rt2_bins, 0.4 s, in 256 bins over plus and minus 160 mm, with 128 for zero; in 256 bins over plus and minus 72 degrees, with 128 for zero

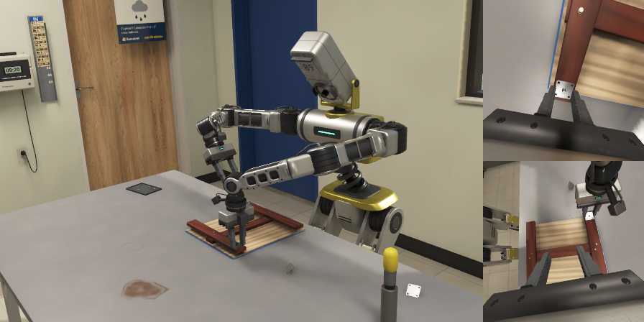R 380 -220 965, 0 57 -82, 100 0 0, 50. L 497 -59 805, 0 -2 -100, -100 7 0, 30. Base. Camera 1451 1092 1529, -62 -73 -29, -75 66 -5

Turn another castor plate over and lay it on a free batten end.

0 128 128 128 128 128 128 140 128 134 148 128 128 128 186 128 128 128
